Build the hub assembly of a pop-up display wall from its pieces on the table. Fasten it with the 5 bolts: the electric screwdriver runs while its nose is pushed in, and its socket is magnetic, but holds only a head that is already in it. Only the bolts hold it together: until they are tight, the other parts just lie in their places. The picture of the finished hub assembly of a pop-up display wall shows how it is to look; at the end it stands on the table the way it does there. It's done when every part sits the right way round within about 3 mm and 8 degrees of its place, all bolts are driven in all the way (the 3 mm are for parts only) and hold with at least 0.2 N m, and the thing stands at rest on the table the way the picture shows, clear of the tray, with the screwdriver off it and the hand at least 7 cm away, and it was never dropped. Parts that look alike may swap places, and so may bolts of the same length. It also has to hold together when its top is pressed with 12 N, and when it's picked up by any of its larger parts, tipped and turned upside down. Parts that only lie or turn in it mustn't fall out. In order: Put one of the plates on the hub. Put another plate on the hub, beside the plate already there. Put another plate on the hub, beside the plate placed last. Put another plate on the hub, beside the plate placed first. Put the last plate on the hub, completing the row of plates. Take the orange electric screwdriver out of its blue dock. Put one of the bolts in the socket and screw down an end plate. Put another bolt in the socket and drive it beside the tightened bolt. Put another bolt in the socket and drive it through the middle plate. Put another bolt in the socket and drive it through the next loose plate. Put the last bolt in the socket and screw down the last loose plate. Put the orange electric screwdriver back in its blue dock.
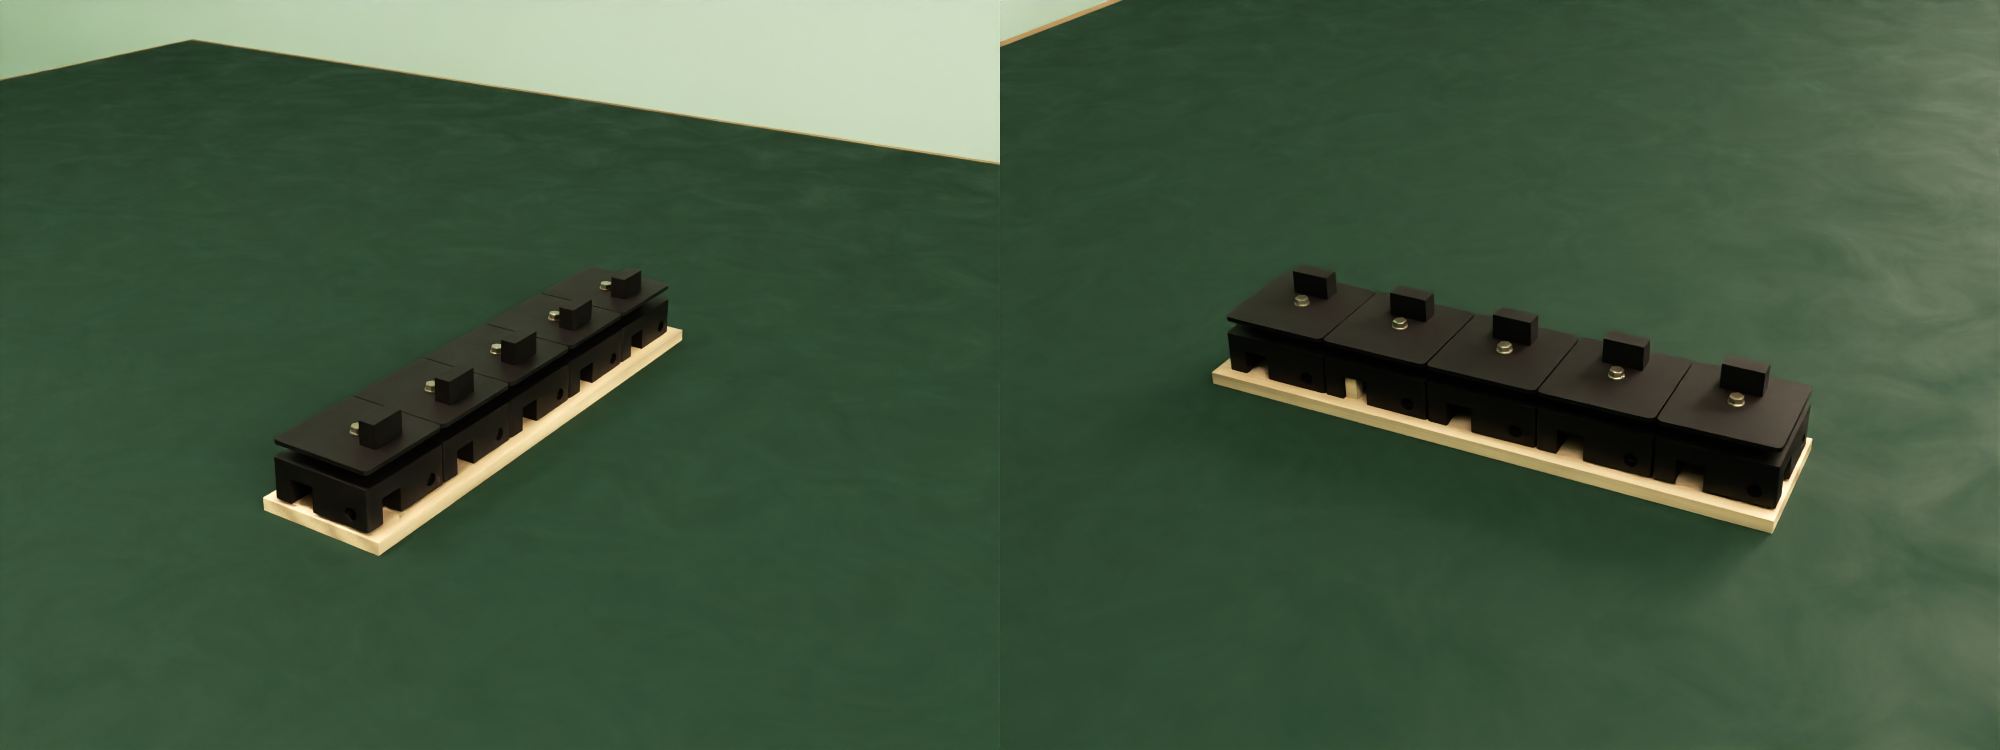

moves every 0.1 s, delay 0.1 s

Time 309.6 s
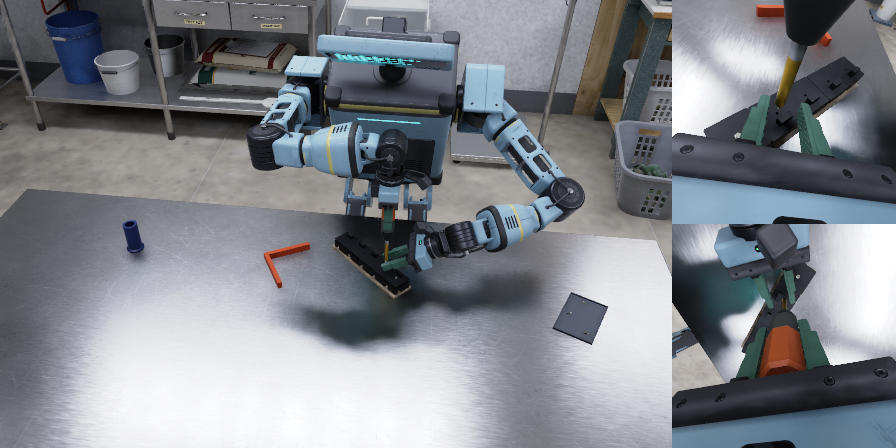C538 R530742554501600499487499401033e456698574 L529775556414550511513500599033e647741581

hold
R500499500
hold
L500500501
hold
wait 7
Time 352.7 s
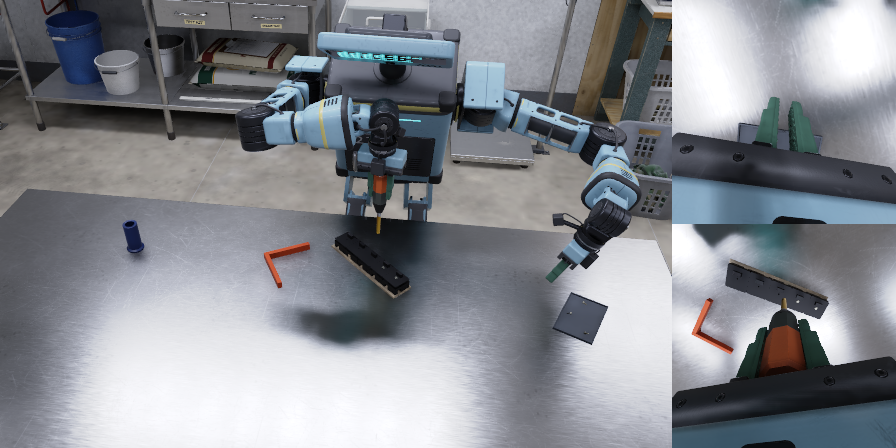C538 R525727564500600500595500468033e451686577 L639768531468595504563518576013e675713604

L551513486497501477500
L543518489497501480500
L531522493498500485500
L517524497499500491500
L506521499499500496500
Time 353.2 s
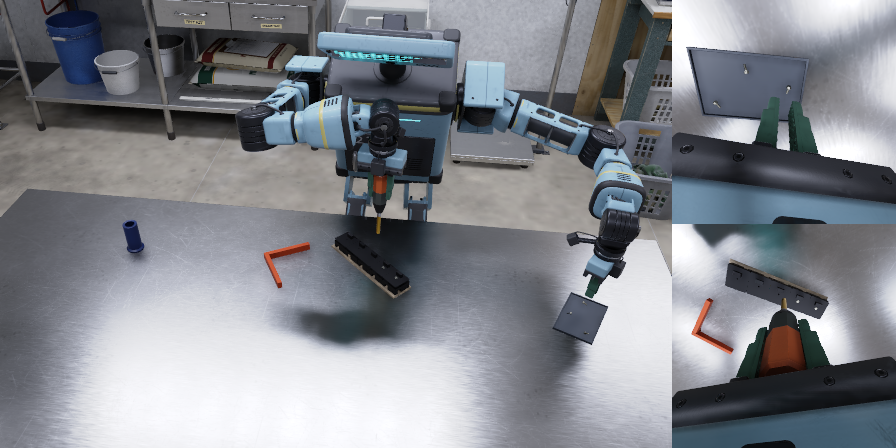C538 R525727564500600500595500468033e451686577 L659776527498600500566501575013e674714602

L501514500
L500507500
hold
L499501500
hold
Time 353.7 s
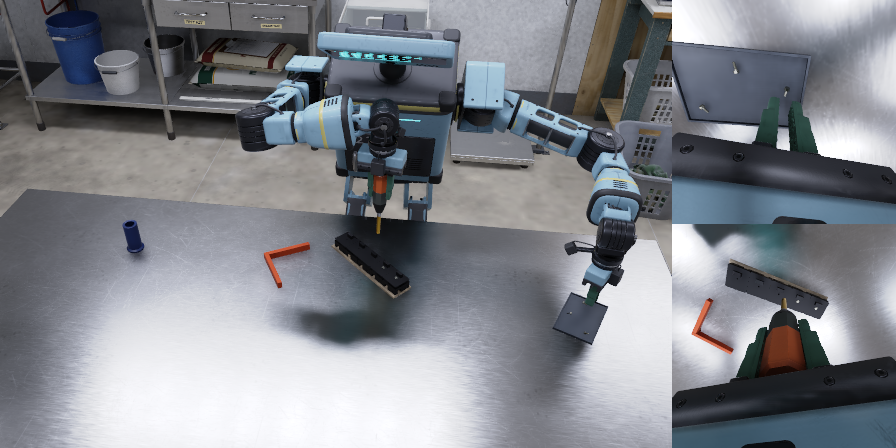C538 R525727564500600500595500468033e451686577 L660782527500600500566500575013e673716601

hold
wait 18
L500501500
L500502501500501500500
L499504502
L499505502500501499500
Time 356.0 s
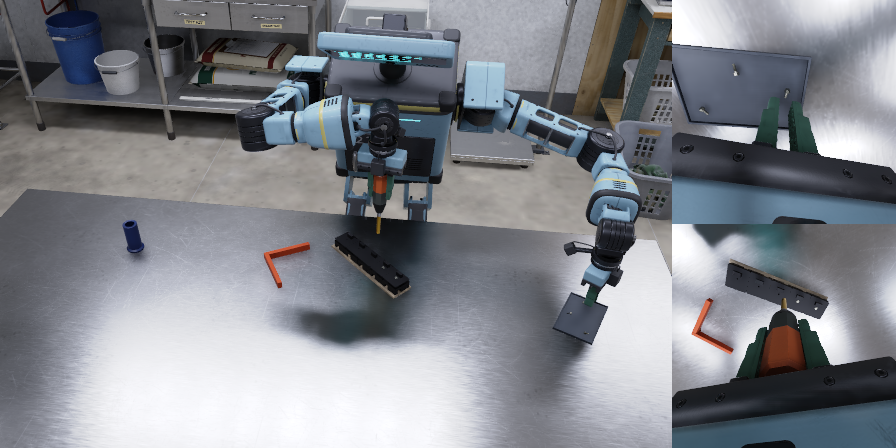C538 R525727564500600500595500468033e451686577 L659782527500600500567501574013e673716602

L500505501
L500506500
L500506500
L499504500
L500503501
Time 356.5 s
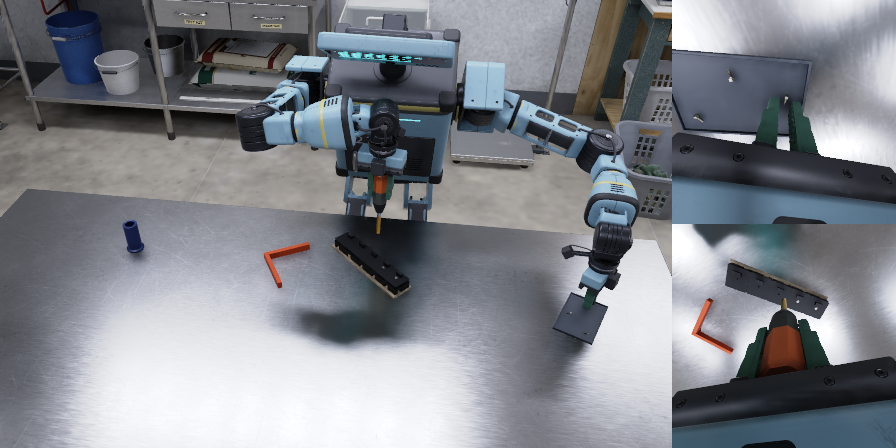C538 R525727564500600500595500468033e451686577 L659785527500600500567500574013e673717601

L500503501
L500500500
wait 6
L500500501
hold
hold
L500500500
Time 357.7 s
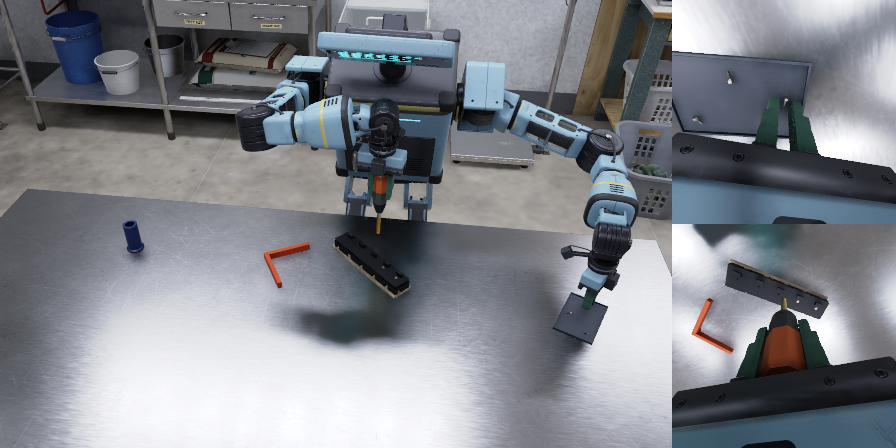C538 R525727564500600500595500468033e451686577 L659786527500600500567500574013e673717602

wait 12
L500499500
L501499499
L501499499
hold
L500500500
hold
L500501500
hold
hold
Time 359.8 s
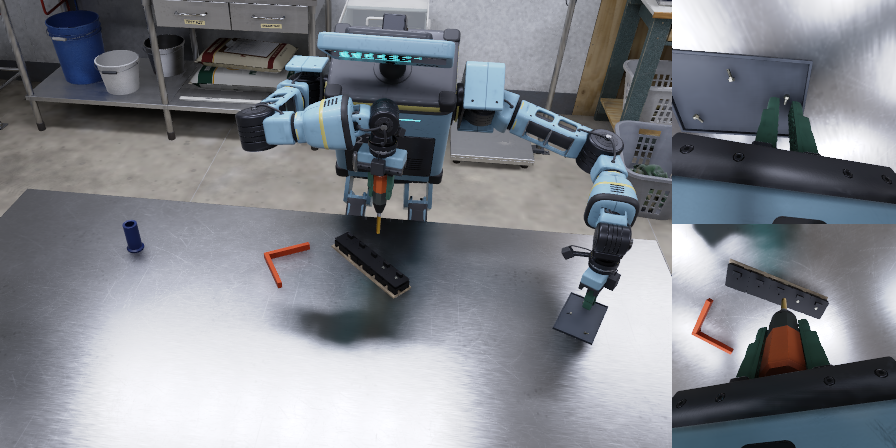C538 R525727564500600500595500468033e451686577 L659786527500600500567500574013e673717601

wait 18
L500500500500500500487
hold
hold
hold
L500496500
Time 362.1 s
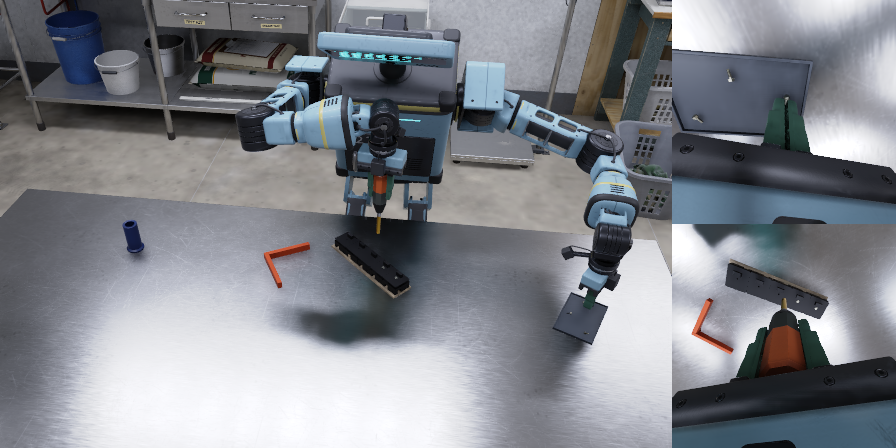C538 R525727564500600500595500468033e451686577 L659786527500600500567500574002e673717601

L500491501
L498481503500500502500
L494470504501500504500
L481466506502499508500
L464471509504498515500
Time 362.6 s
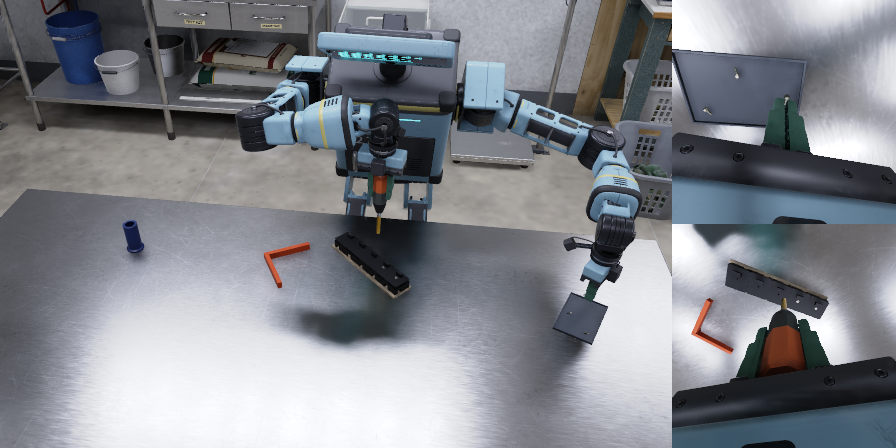C538 R525727564500600500595500468033e451686577 L657776528496600500567502574002e674714603

L452479512506498521500
L446486513507497524500
L443492514507497525500
L441496516507497526500
L441498516507497525500e499506501
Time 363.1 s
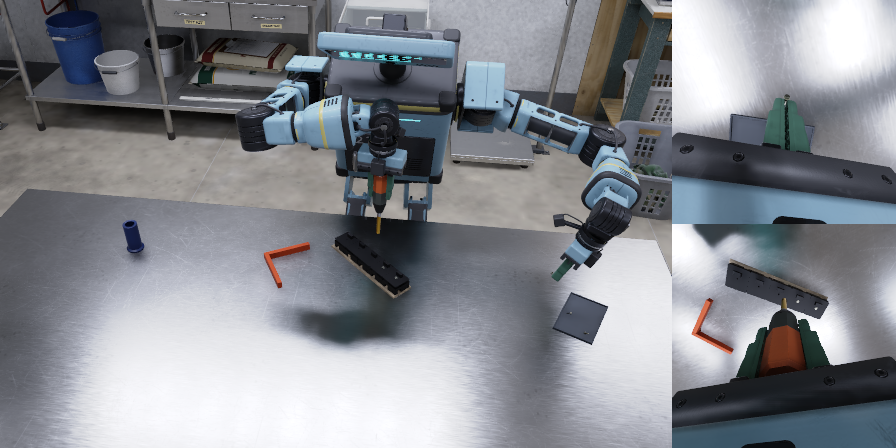C538 R525727564500600500595500468033e451686577 L633767534462592509560518578002e674714603

L442498515508496524500
L444497514508496522500
L445497515509496520500
L445496515509496518500
L446497515509496516500
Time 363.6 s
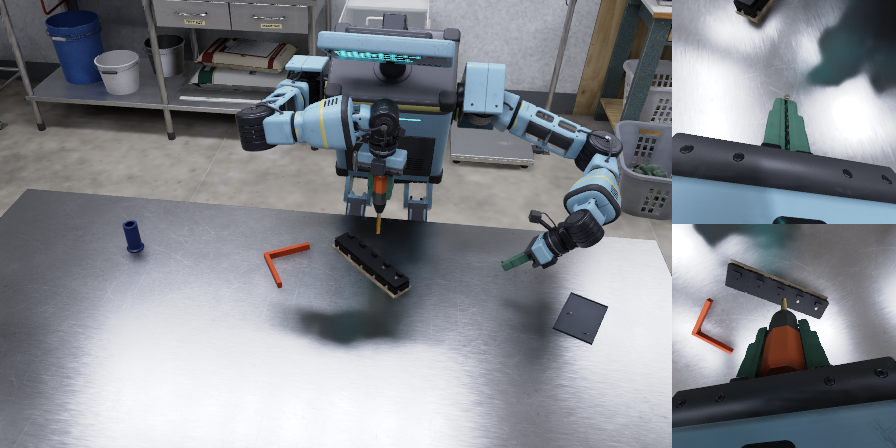C538 R525727564500600500595500468033e451686577 L602765542427567516545528585002e673720603

L447498515509496513500e493515494
L448499514510495511500
L449498513510495510500
L451498514510496509500
L452498515510496507500
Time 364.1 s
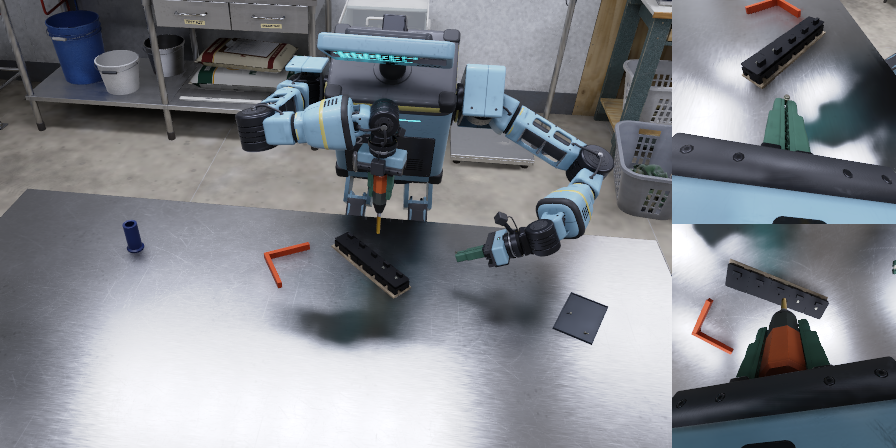C538 R525727564500600500595500468033e451686577 L573764550412544520531521593002e668729599

L451498515510496506500
L450499514510497506500e481517487
L450501514509497505500
L452501513508498504500
L454500512506498503500
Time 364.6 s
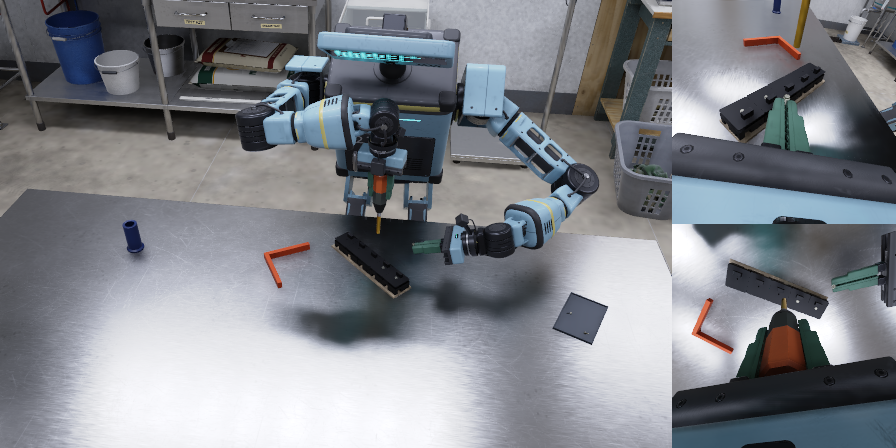C538 R525727564500600500595500468033e451686577 L543764559406528521523505597002e655742591

L460498510504499502500
L468499509502499501500
L478501506
L487501504500500501500
L494501502
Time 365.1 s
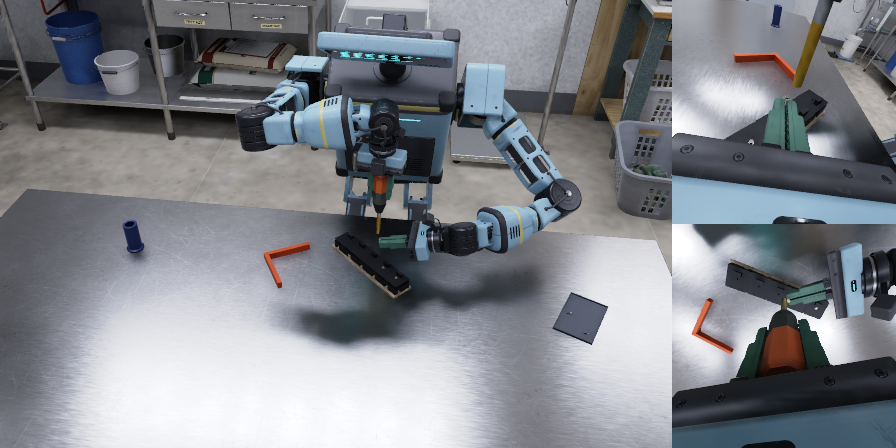C538 R525727564500600500595500468033e451686577 L526764563405525521522500598002e647746586

L498500501500500500500
L500500500
hold
hold
hold
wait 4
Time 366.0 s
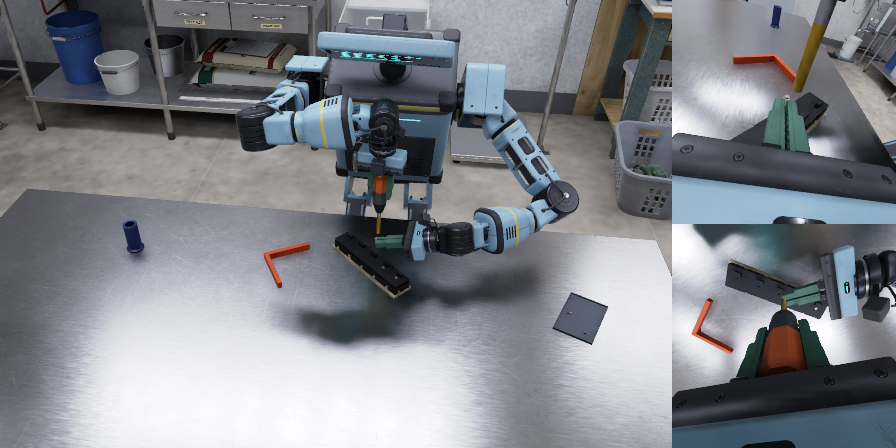C538 R525727564500600500595500468033e451686577 L524764564405524521522500598002e645747586

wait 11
R498500498
R497502497
R498503497
R499503498
R499503499
R499503499
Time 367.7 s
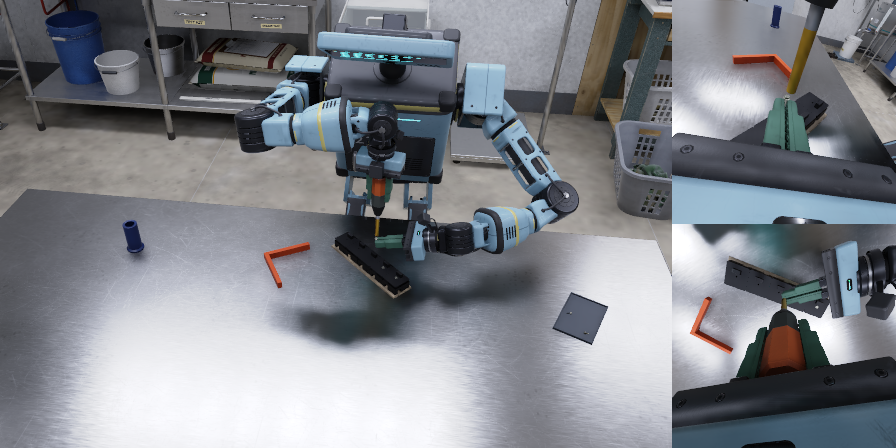C538 R524728563500600500595500468033e450687577 L524764564405524521522500598002e645747586

hold
hold
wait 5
R501500501
hold
R500501500
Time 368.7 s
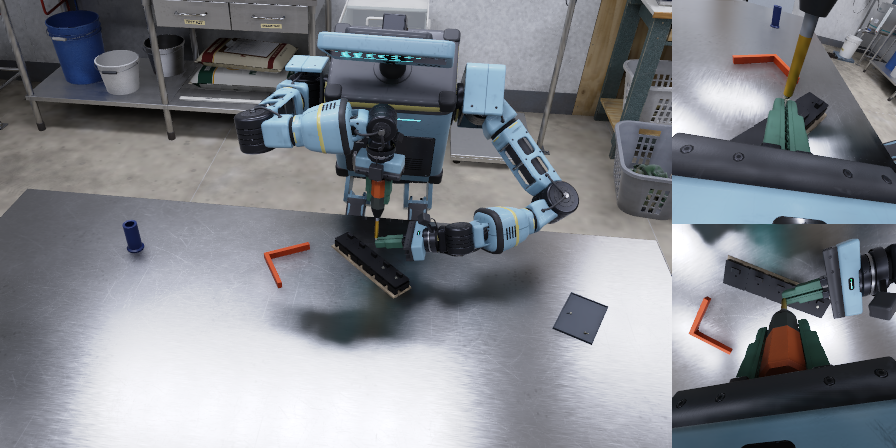C538 R524730563500600500595500468033e450688577 L524764564405524521522500598002e645747586

R500501499
R501500499
R502500500 L500499500
R501500501
R500500502
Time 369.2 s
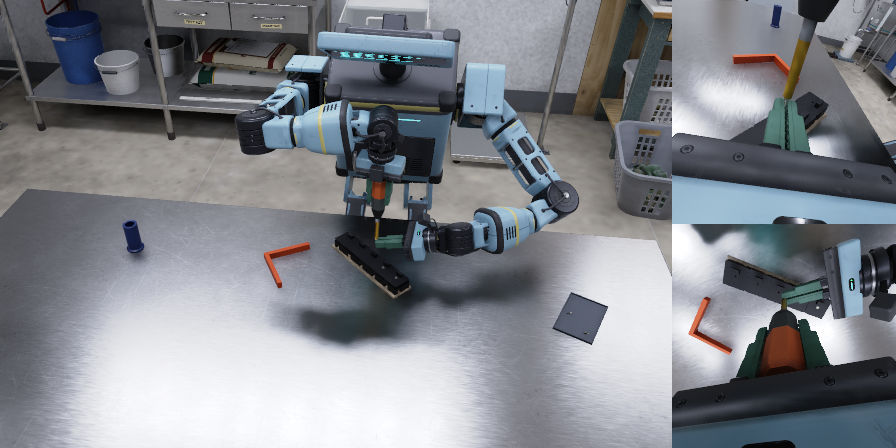C538 R525730563500600501595500468033e450688577 L525764564405525521522500598002e645747586

R499499501
R498499500
R500500499
R501501498
hold
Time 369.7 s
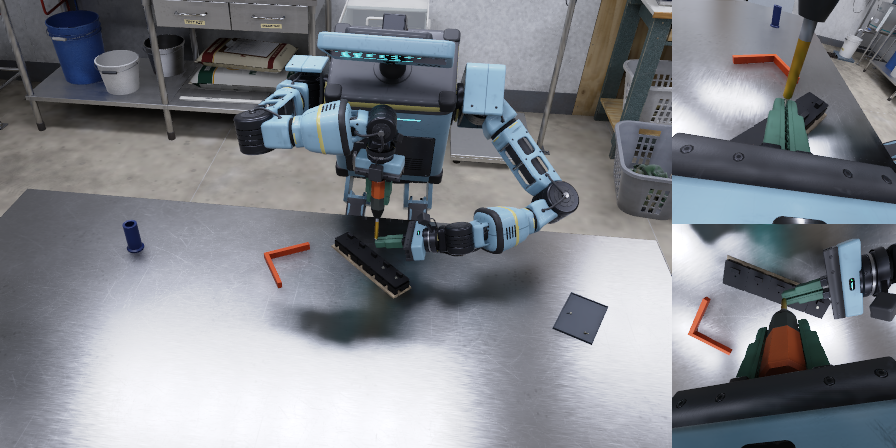C538 R524730563500600500595500468033e450688577 L524764564405525521522500598002e645747586

R501500501
hold
hold
hold
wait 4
R500500500500508499500
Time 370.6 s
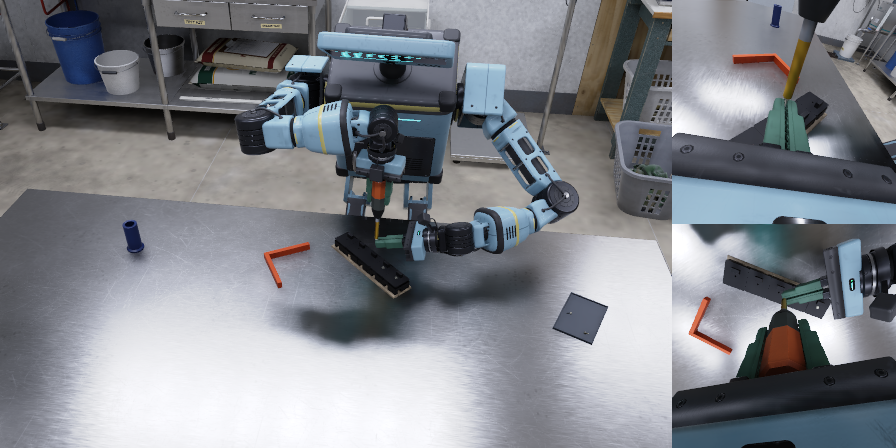C538 R524730563500600500595500468033e450688577 L524764564405525521522500598002e645747586

R500500501500522499500
R500500501500533499500
R500500501500540500500e499493502
R501500500500543500500 Le500498498
R501500500500543500500e499492502
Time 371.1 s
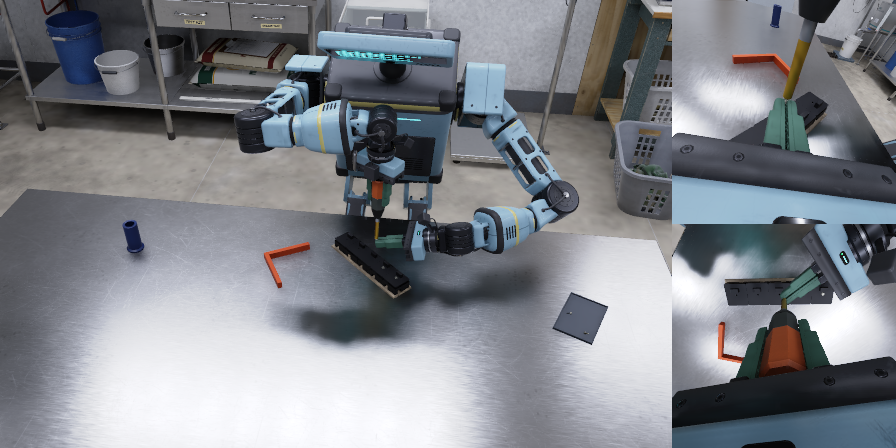C538 R524730563500600500572500430033e450687578 L524764564405525521522500598001e645746586

R500501501501543499500
R500496500500542499500
R499500501500540499500e498493502
R500500500500538499500
R500500500501527500500
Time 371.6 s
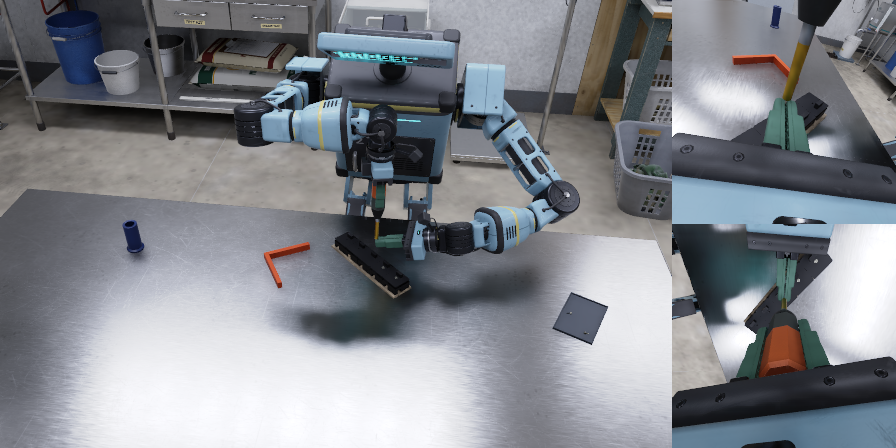C538 R524730563500600499493499400033e449682579 L524763564405524521522501598001e645746586

R500500500501510500500
R500498500500500500500
hold
R500499501
hold
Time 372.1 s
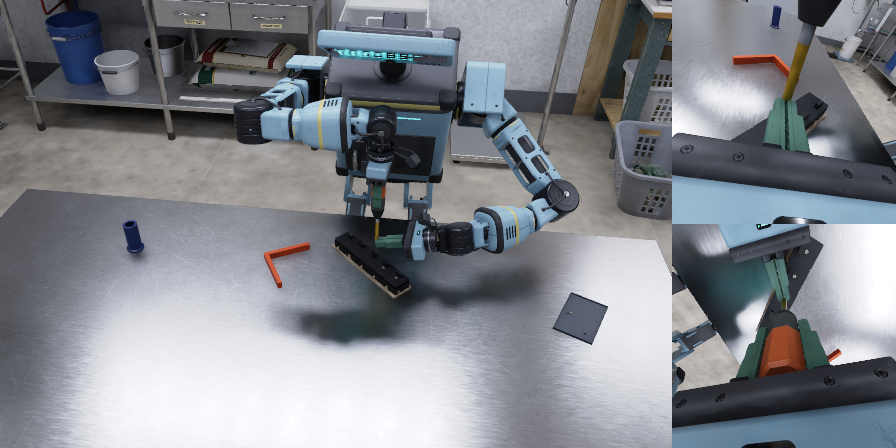C538 R524731563500600499478499402033e449682579 L524763564405524521522500598001e645746586

hold
hold
hold
hold
hold
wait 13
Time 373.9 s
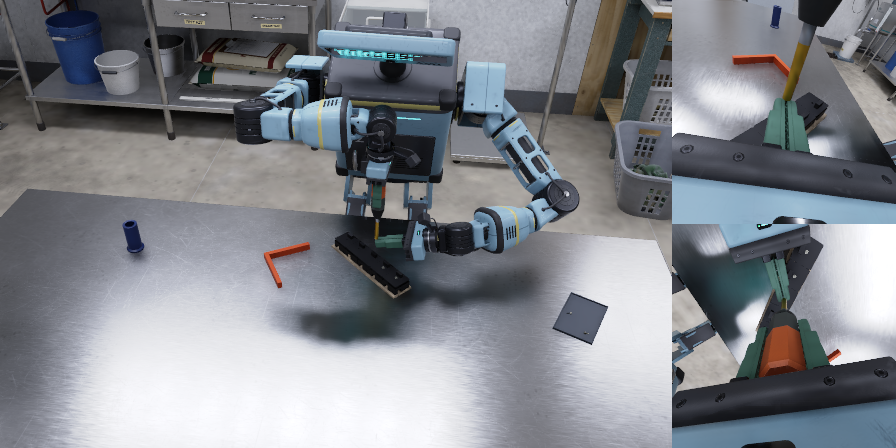C538 R524731564500600499478499402033e449682579 L524764564405524521522500598001e645746586

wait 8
L500501500500500500532
hold
hold
hold
hold
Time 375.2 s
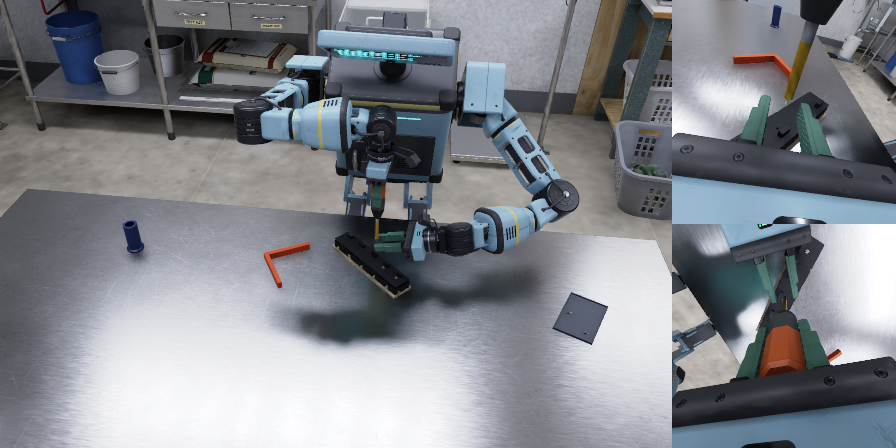C538 R524731564500600499478499402033e449682579 L524764564405524521522500598033e645746586

R499502500 L499504501499500497500
R498506501 L498510502498500492500
R497513501 L495517504497500487500
R495519502e494508501 L493522505497500483500
R495521502 L494519505497500485500e492486481
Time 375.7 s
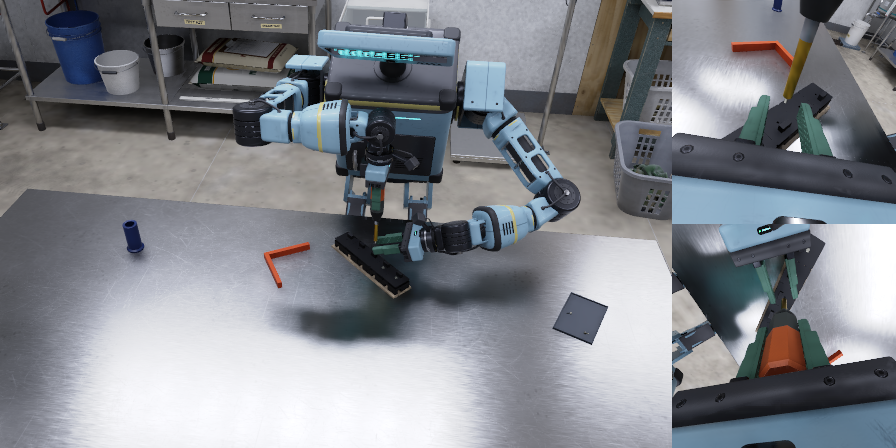C538 R523734564500600499478499402033e448684579 L523768564409535520522500598033e644742582

R497518501e496508500 L497514503497500490500
R498515502 L501511504499500494500
R500504500
R499504501
hold
